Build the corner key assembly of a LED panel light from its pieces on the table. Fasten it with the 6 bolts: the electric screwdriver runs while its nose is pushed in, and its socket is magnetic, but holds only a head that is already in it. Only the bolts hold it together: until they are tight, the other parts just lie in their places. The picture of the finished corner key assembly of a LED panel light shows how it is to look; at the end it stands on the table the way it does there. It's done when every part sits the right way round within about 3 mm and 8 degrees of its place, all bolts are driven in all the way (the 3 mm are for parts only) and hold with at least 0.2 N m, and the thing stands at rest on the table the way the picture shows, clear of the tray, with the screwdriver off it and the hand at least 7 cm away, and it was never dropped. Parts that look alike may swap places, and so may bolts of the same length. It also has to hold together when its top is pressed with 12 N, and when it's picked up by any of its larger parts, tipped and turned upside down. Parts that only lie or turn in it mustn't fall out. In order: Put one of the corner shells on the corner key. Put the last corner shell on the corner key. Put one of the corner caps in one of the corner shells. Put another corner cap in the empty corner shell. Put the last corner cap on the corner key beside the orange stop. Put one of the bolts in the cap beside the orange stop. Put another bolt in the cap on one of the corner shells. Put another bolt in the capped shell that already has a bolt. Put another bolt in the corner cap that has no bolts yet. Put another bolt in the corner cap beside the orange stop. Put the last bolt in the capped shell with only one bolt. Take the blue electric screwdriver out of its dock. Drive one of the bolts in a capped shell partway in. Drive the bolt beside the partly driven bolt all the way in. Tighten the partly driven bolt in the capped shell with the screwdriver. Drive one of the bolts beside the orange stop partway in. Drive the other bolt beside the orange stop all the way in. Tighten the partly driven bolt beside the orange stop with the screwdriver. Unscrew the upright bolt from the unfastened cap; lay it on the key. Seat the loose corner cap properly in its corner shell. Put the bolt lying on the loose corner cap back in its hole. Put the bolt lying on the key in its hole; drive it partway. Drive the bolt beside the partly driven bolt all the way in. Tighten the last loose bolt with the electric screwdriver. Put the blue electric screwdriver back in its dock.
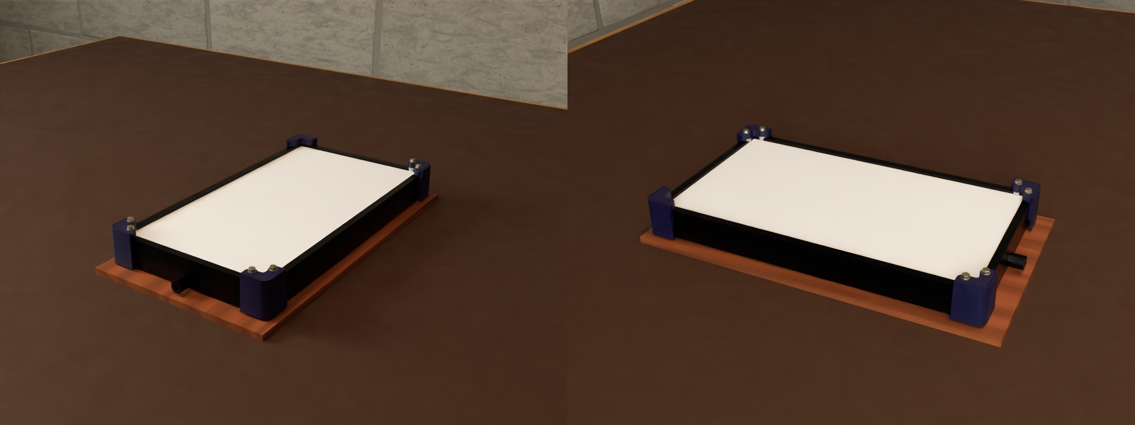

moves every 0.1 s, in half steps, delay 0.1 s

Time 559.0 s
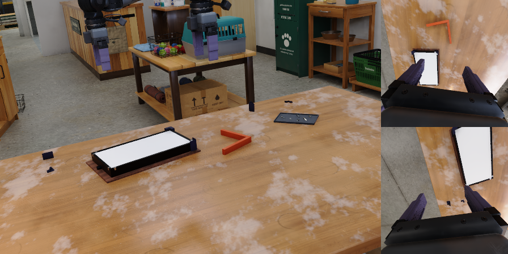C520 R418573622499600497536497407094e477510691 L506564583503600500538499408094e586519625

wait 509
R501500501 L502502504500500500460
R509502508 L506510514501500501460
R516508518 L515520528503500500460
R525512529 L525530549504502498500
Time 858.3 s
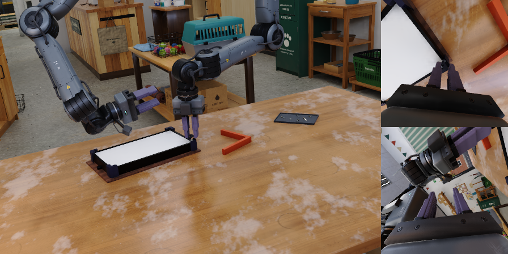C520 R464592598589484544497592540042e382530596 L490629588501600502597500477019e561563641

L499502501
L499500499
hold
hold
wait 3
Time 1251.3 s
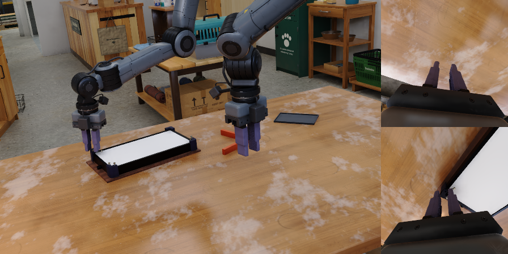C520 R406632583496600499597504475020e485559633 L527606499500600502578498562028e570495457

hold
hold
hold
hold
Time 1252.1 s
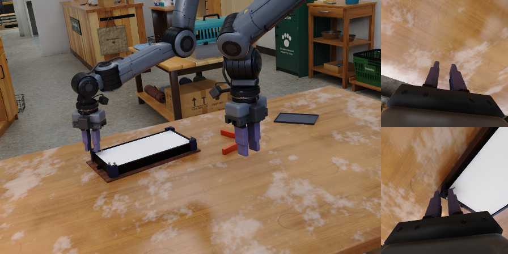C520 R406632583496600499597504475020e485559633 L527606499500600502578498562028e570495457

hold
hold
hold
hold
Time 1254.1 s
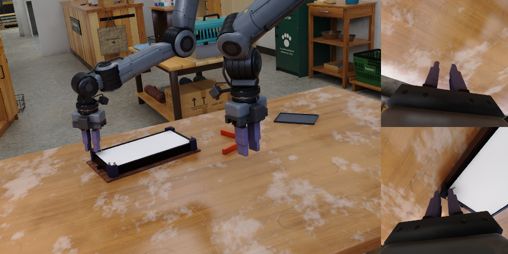C520 R406632583496600499597504475020e485559633 L527606499500600502578498562028e570495457

hold
hold
hold
hold
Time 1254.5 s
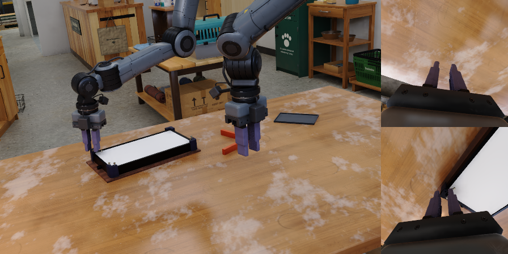C520 R406632583496600499597504475020e485559633 L527606499500600502578498562028e570495457

R500500500500502500506
hold
hold
hold
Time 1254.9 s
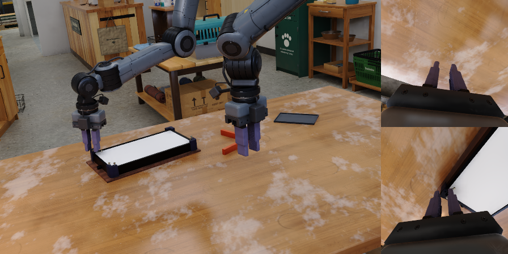C520 R406632583496600499597504475026e485559633 L527606499500600502578498562028e570495457

R500494500
R501482499
R501466499
R503448500
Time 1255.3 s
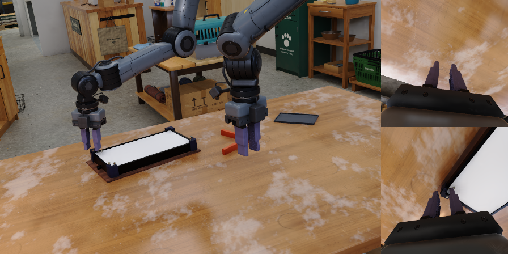C520 R406629583496600499597504474026e486559633 L527606499500600502578498562028e570495457

R501442501
R500444500
R500454500
R500466500
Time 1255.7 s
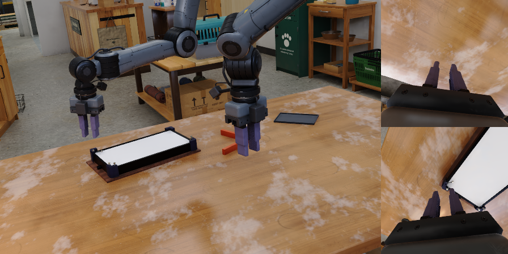C520 R407617583495600499597504474026e486559635 L527606499500600502578498562028e570495457

R500480500
hold
R500498500
hold
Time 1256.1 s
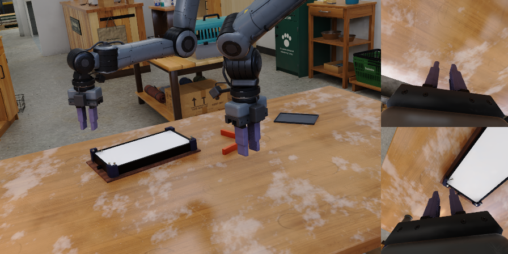C520 R407613583496600499597504474026e486559635 L527606499500600502578498562028e570495457

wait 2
B501499497
B503495490
B507489481
R494498503 B511483471
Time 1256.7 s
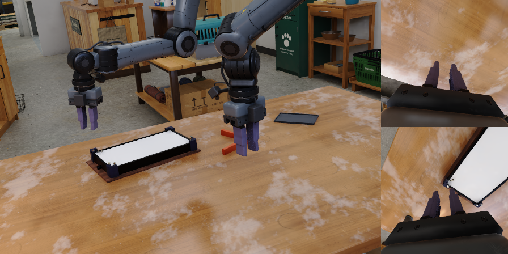C520 R405613586496600499596504473026e484559638 L524606500501600502580498561028e564495457

B514477461
B516473453
B518469446
B521465439
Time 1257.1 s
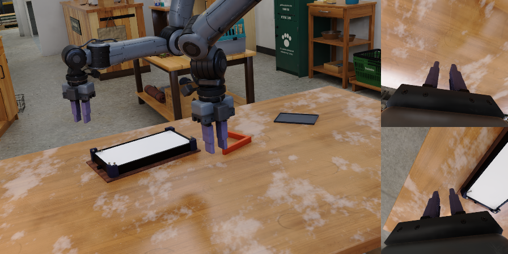C520 R394613610495600500592504461026e479559653 L500606510501600502587498550028e532495463

B523461433
B524458429
B525456425
B525455422
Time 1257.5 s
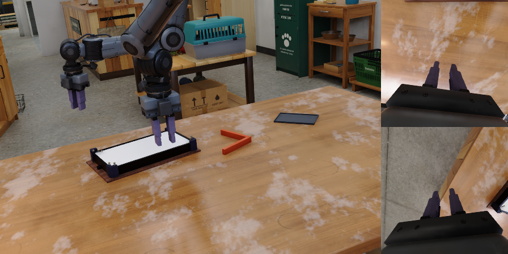C520 R382613653495600500582504442026e474559677 L465606533501600502595498531028e485495481

B525454421
B526454421
B526455422
B525457425
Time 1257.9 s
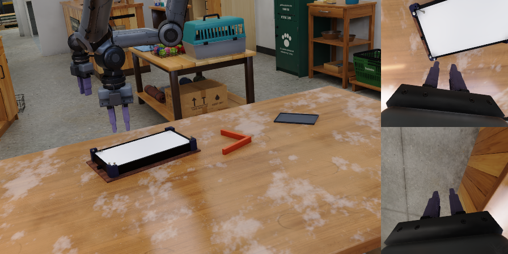C520 R381613704496600501565504424026e476559705 L432606567502600501600498507028e439495512

B523459429
B522462434
B520465439
B518469446
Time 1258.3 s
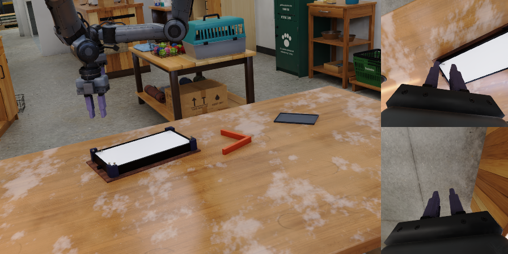C520 R390613748496600502547504412026e483559728 L411606603502600501599498485028e406495547

B516473454
B513478462
B510484471
B507490481
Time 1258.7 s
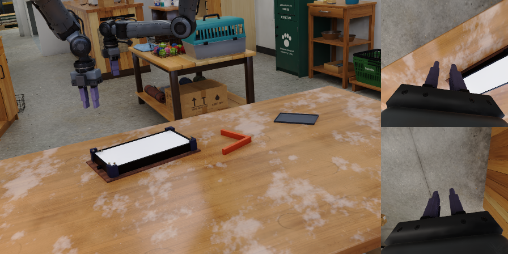C520 R400613775496600503535504406026e489559741 L402606629502600501596498472028e391495570

B504495491
hold
hold
hold
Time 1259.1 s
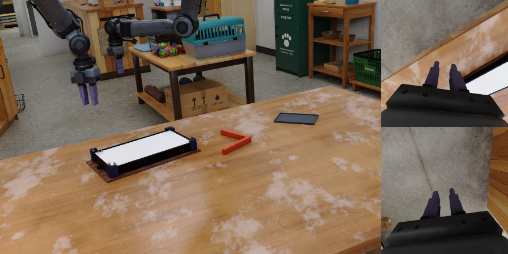C520 R402613779497600503533504406026e490559742 L400606633502600501595498470028e389495573

hold
hold
hold
hold
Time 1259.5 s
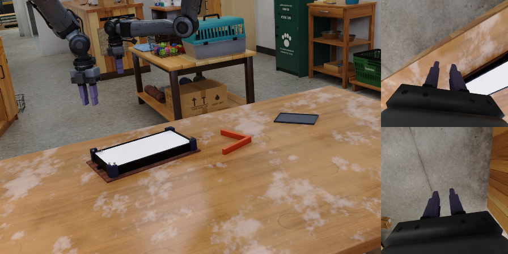C520 R402613779497600503533504406026e490559742 L400606633502600501595498470028e389495573

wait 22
L499500499500500500524
L487500490497498500500
L471500481496496502500
L448498467494494500500
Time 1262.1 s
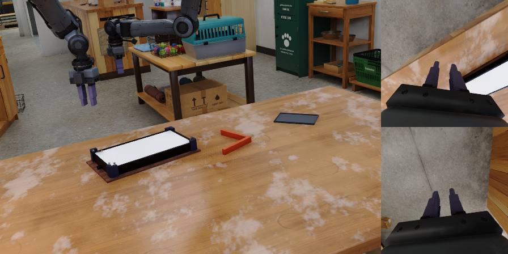C520 R402613779497600503533504406026e490559742 L397606631501600499596498471028e390495572

L431496453492492500500
L421492444490490502500
L420486439490488502500
L421484435492486500500
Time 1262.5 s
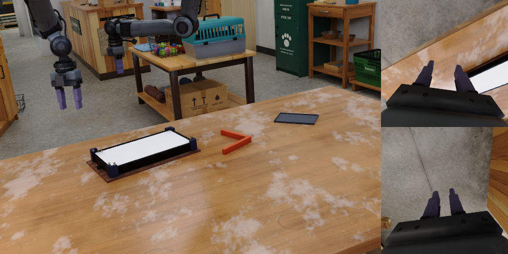C520 R402613779497600503533504406026e490559742 L381605619501600492598497479052e391491568

L424484432494486500500
L428482431494484500500
L429478429494484500500e507480487
L432474426496484502500
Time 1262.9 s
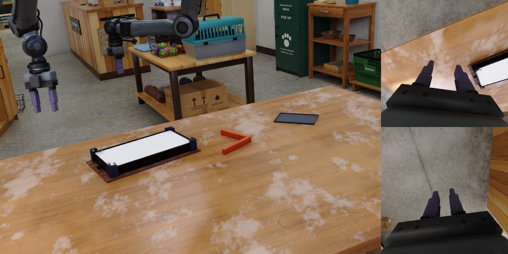C520 R402613779497600503533504406026e490559742 L367601606503599489599496489052e394489565

L433472422497484500500
L438474421499482499500
L439472425500480500500
L445470425501480501500
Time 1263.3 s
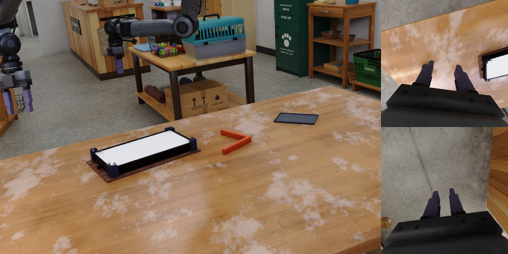C520 R402613779497600503533504406026e490559742 L351594587505599489600496505052e396485561

L449466423504480501500
L452464418506480503500
L454462412507480504500
L461462410507478504500
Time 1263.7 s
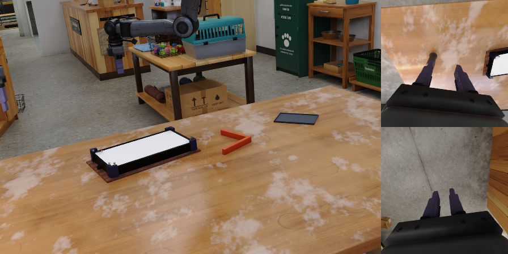C520 R402613779497600503533504406026e490559742 L340586569505600494598496520052e399483558

L466464412509478505500
L470500427509482505500
L478544442509484505500
L488570469
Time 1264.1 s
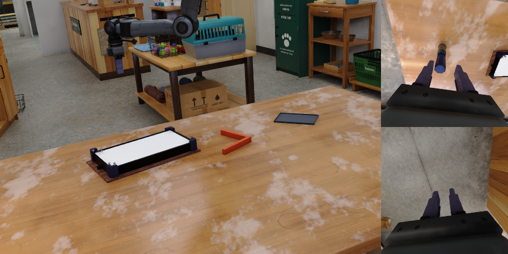C520 R402613779497600503533504406026e490559742 L334586552502600502594498534052e398485559

L497574489
L500558500
L500536500
L500518500
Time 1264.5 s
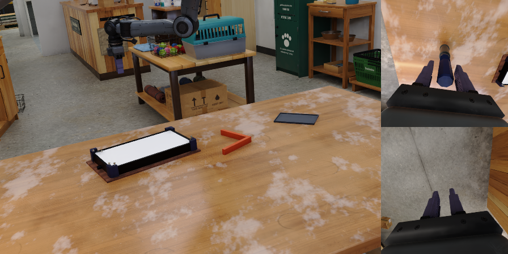C520 R402613779497600503533504406026e490559742 L333598551501600502594498535052e395490563

L500510500
L500506500
L500504500
hold
